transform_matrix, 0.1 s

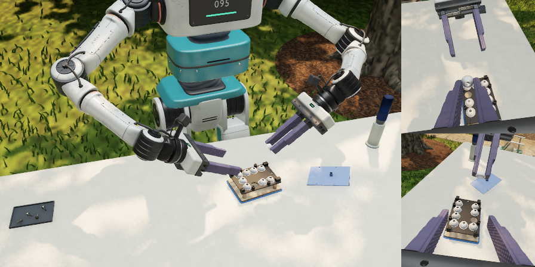R 472 -107 139, -7 85 -52, 100 8 0, 74. L 482 27 167, -2 -79 -62, -100 1 1, 21. Base. Camera 1190 -456 831, -75 28 -60, 35 94 0
right matrix: -0.041 0.997 -0.065 0.472 0.515 0.077 0.853 -0.107 0.856 0.002 -0.517 0.139; gripper: 0.074
left matrix: 0.000 -1.000 -0.017 0.482 -0.616 0.013 -0.788 0.027 0.788 0.011 -0.616 0.167; gripper: 0.021
base: 0.000 0.000 0.000

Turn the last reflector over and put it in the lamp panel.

right matrix: -0.046 0.996 -0.073 0.480 0.600 0.086 0.796 -0.119 0.799 -0.007 -0.601 0.125; gripper: 0.114
left matrix: 0.004 -1.000 -0.008 0.490 -0.797 0.002 -0.603 0.019 0.603 0.009 -0.797 0.147; gripper: 0.018
